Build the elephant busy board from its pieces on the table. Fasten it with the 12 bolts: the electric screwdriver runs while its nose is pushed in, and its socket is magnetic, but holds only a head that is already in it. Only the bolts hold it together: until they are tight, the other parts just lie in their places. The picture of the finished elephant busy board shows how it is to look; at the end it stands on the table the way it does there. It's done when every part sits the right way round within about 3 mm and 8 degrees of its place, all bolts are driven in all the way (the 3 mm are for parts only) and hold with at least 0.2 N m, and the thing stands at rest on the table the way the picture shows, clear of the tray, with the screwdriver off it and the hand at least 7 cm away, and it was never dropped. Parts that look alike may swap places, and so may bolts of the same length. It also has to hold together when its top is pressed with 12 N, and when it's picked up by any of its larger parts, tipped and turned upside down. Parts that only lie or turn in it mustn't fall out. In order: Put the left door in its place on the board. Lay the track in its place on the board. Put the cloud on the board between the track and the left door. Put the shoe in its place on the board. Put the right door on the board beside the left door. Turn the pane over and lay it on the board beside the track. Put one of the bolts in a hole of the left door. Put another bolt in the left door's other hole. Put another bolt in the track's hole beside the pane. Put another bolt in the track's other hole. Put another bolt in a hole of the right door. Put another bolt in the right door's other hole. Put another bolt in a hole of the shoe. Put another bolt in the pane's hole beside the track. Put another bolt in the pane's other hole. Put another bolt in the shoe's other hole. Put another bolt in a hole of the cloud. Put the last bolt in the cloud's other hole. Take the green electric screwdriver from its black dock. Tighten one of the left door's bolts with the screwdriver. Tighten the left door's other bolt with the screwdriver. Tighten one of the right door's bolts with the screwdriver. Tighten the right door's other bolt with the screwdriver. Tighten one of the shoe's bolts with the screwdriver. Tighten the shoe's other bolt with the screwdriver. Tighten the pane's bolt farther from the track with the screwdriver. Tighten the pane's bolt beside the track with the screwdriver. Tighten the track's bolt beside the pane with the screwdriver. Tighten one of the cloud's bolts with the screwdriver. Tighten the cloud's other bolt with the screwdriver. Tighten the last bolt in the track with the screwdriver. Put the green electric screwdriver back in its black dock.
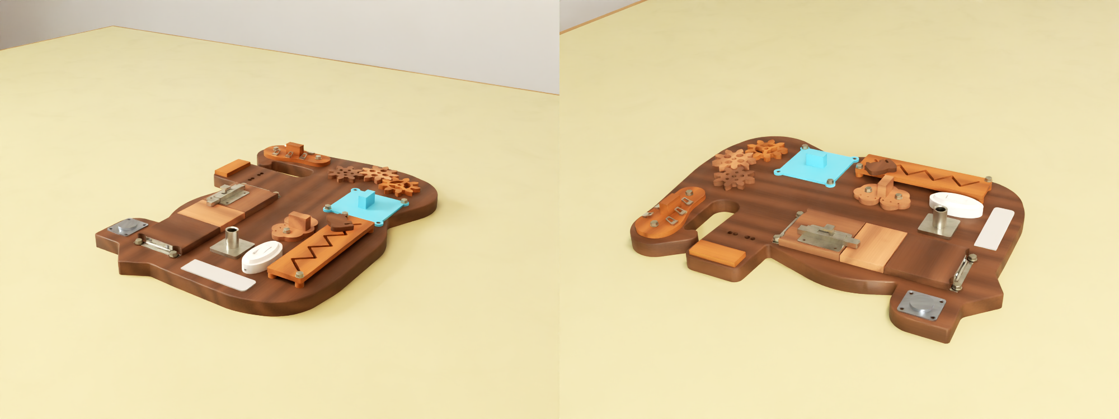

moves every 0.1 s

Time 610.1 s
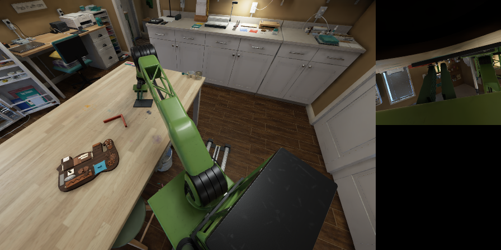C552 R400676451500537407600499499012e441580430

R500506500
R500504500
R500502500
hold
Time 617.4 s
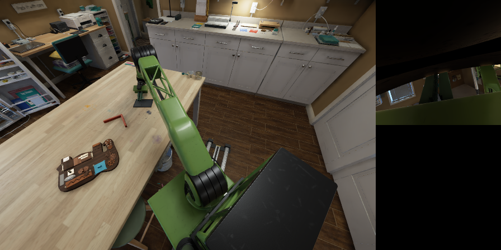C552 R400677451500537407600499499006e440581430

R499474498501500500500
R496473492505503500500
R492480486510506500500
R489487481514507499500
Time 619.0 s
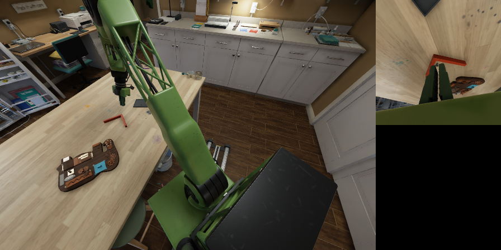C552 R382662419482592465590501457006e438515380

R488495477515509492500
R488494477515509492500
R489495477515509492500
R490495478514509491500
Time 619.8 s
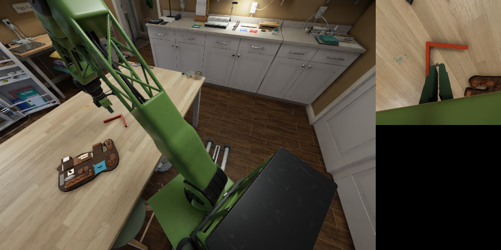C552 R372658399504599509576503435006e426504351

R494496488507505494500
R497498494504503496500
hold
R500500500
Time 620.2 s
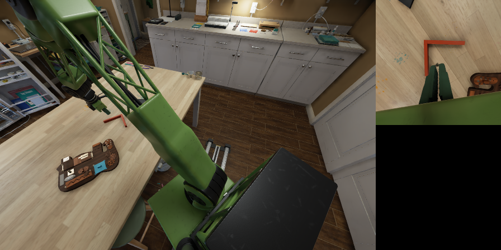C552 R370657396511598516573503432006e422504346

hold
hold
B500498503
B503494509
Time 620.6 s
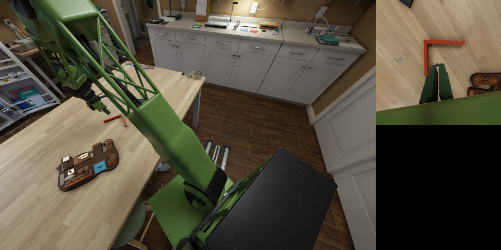C552 R370657396511598516573503432006e422504346

B507488518
B510481528
B512475537
B514469546
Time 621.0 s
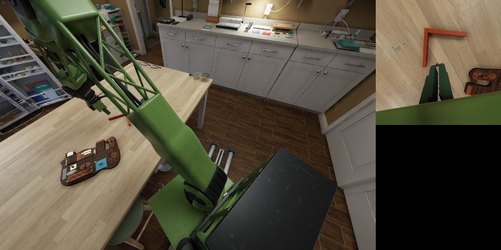C552 R370657396511598516573503432006e423504346

B516463554
B518456561
B517450566
R500500500 B516444571
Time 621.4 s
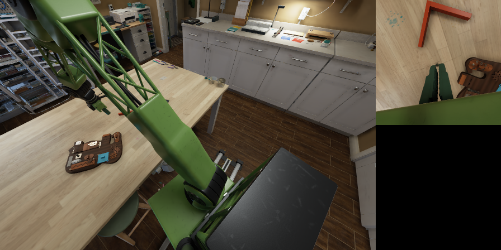C552 R370657396511598516573503432006e422504346

B515440576
B512436580
B508433582
B504432582
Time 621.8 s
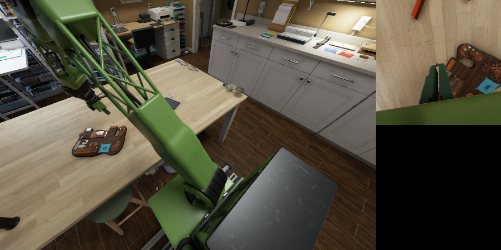C552 R370657396511598516573503432006e422504347

B500432582
B496433581
B492436579
B488440575
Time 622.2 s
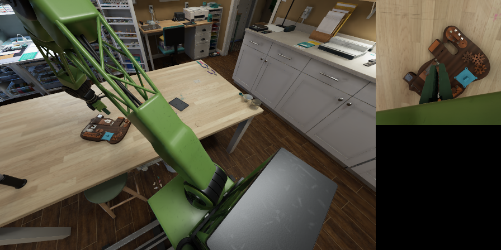C552 R370657396511598516573503432006e421504348

B486445571
B485451566
B484457559
B485464552
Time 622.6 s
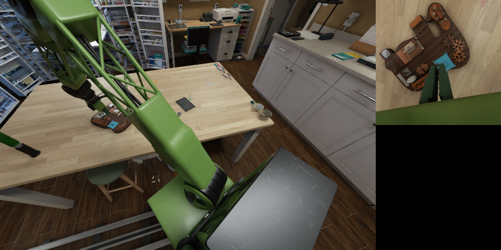C552 R370656396511598516573503432006e421504348

B486470544
B488477536
B490483527
B493489518
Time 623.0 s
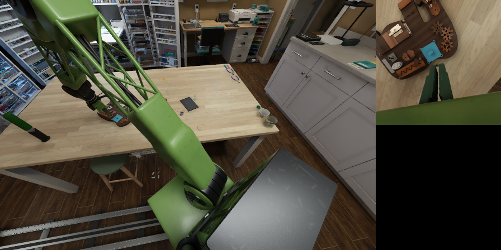C552 R370657396511598516573503432006e422504347

hold
hold
hold
hold
hold
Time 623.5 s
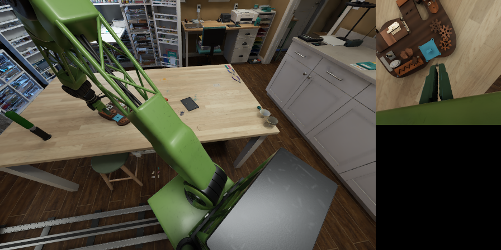C552 R370657396511598516573503432006e422504346

hold
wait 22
R501508501
R502520501
R502531502500501500500
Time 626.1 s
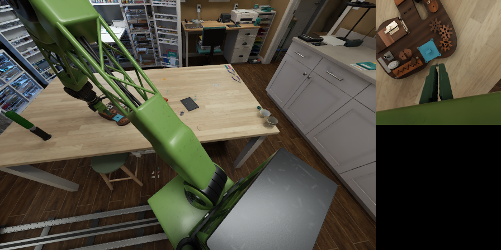C552 R370660396511598516573503432006e420506348

R503537502
R504535503
R503528502
R502517501
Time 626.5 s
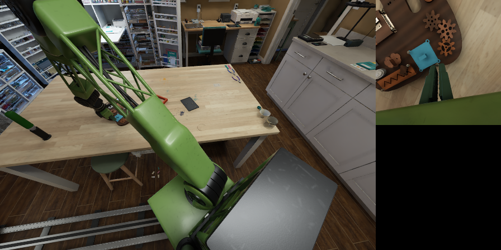C552 R372675397511598516573503431006e414514353

R500510500
R500505500
R500503500
R500502500
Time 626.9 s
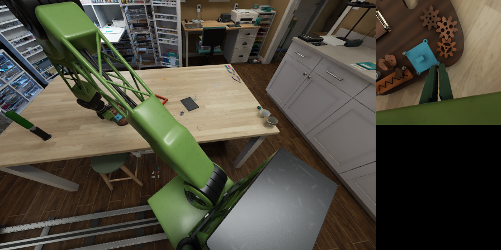C552 R372678397511598516573503431006e413516354

hold
hold
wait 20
R500501500
hold
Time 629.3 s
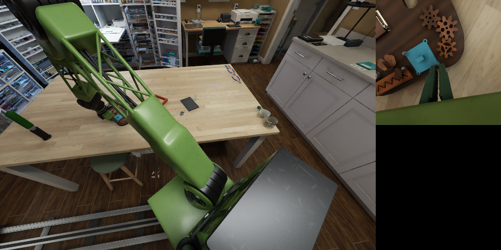C552 R372678397511598516573503431006e412516354

R499501500
R499501500
R500502500
hold
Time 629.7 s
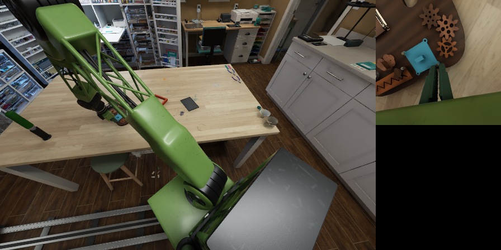C552 R372679397511598516573503431006e412517355

R500501500
R500502500
R500503500
R500502500
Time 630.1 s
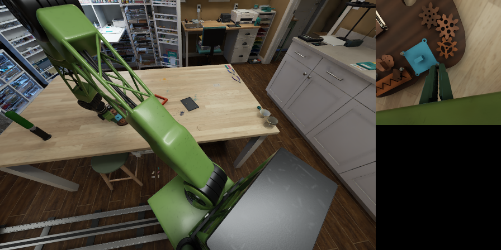C552 R372680397511598516573503431006e412517355

R500501500
R500501500
R500502500
R500502500
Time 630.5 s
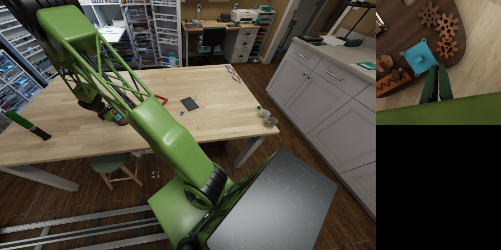C552 R372680397511598516573503431006e411517355

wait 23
R500502500
hold
hold
hold
hold
hold
hold
hold
hold
hold
hold
hold
hold
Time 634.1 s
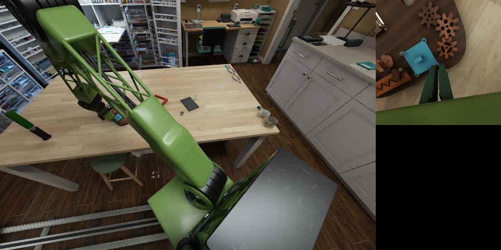C552 R372680397511598516573503431006e411518355

hold
hold
hold
hold
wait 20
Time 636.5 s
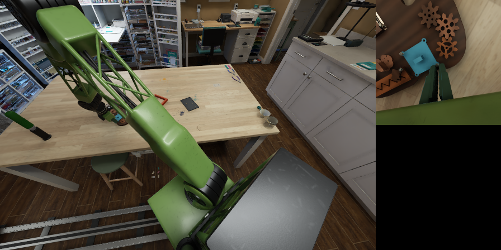C552 R372680397511598516573503431006e411518355

R500502501
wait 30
R500501501
hold
hold
R500501502
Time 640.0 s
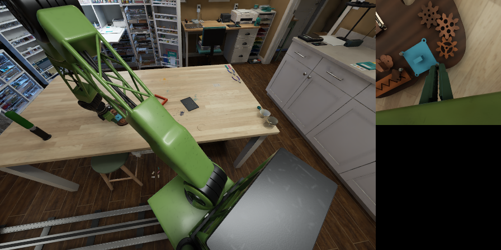C552 R372680397511598515572503431006e411518355

hold
hold
hold
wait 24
R500501502500500500515
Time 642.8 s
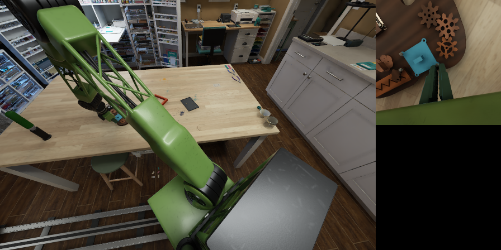C552 R372680397511598515572502431006e411518355

R500501502500500500506
hold
hold
R500501500
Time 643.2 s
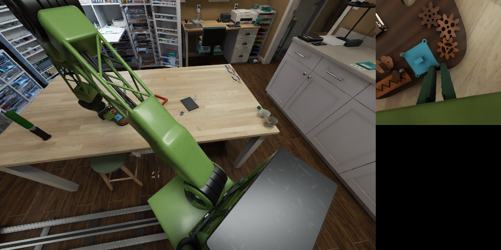C552 R372680397511598515572502431012e411518356

hold
hold
hold
hold
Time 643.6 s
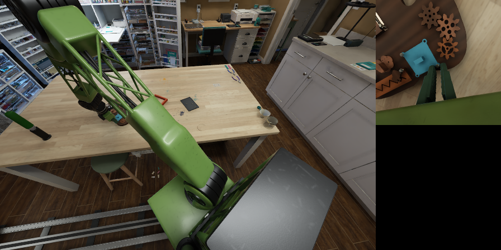C552 R372680397511598515572502431012e411518356

hold
hold
hold
hold
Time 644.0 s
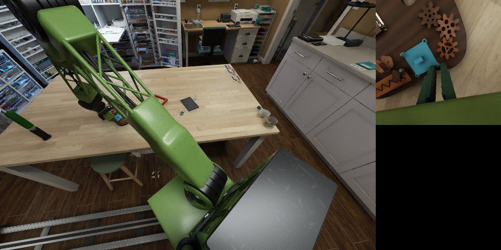C552 R372680397511598515572502431012e411518356

hold
hold
hold
hold
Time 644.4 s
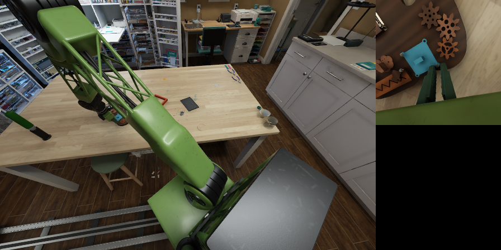C552 R372680397511598515572502431012e411518356

hold
hold
hold
hold
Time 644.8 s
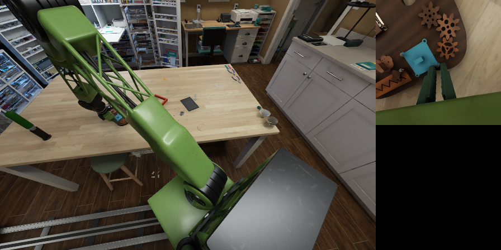C552 R372680397511598515572502431012e411518356

hold
hold
hold
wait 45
R500494500
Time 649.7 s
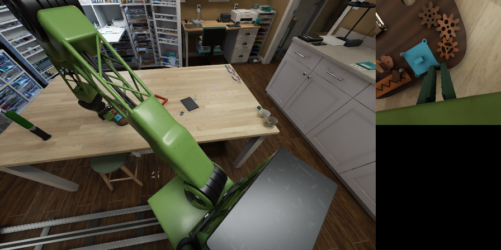C552 R372680397511598515572502431012e411518356

R501481500
R503473500498500502500
R506475501495499505500
R510483502491499508528
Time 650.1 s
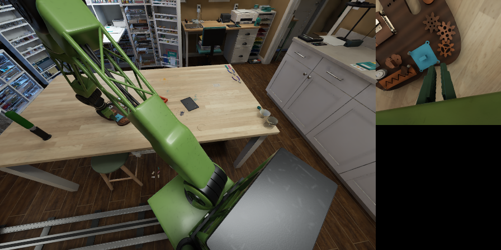C552 R373671397508599512573503431012e418511354

R512491502489498509500
R513497502489498510500
R513500501488498510500
R514498502488498510500
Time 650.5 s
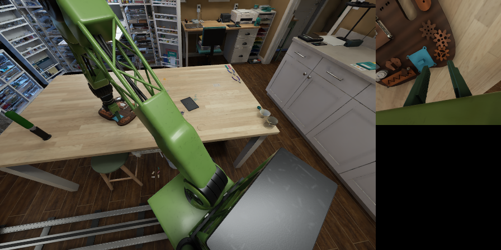C552 R378669398495600499574502433040e428508360

R514498502488497510500
R514498502487497510500
R515498502485497511500
R516498502485497512500
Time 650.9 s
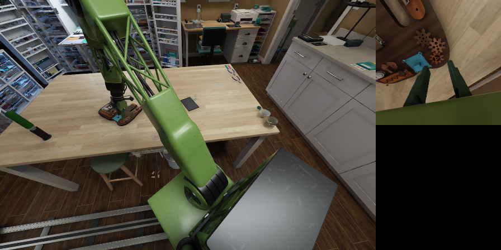C552 R385668399480595477577501436040e437508370

R516497502485497512500
R516497502484497511500
R517497502484497511500
R517497502484497511500
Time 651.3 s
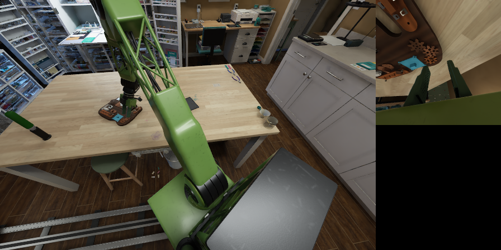C552 R391667399467585459579501439040e445512382

R517497502484497511500
R517497502484497511500
R518495502484497511500
R518496502483496510500
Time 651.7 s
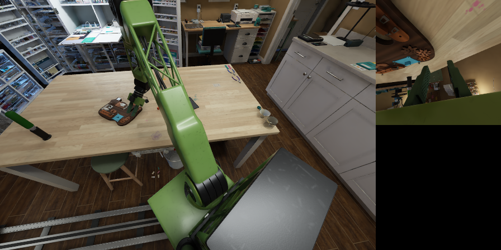C552 R399665400456565438582501442040e452520395

R518496502484496510500
R517497503485497509500
R515497503486497508500
R511499502489498506500
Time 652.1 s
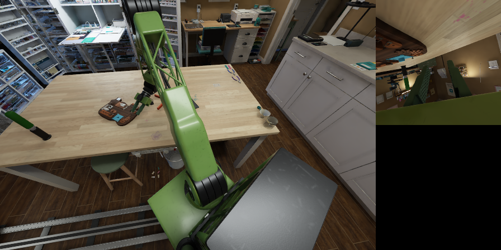C552 R406663402452543424584500446040e457530407

R507499500493498504500
R503499500
hold
hold
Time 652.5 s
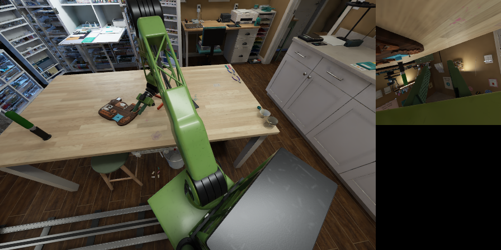C552 R408663402451537421585500448040e458533410

hold
B500499499
B498497491
B495492476
B492487460
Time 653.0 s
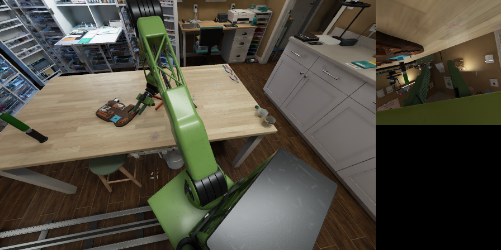C552 R408663402452537421585500448040e460533412

B489482447
B487477438
B487474431
B488473428
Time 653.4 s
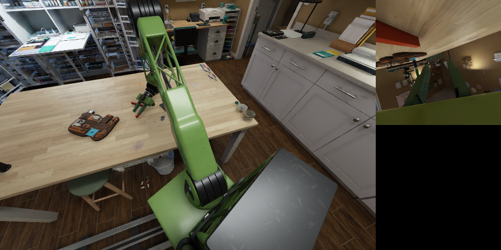C552 R408663402452537421585500448040e457533411

B490473429
B492475434
B494478442
B497482454
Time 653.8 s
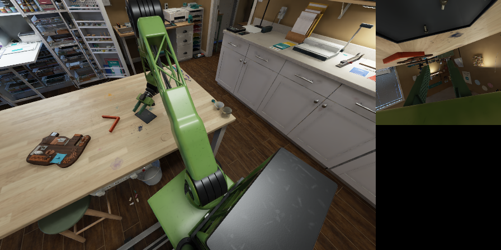C552 R408662402451537421585500448040e457533411

B498488469
B499494485
R499500499500500500500
R499501500
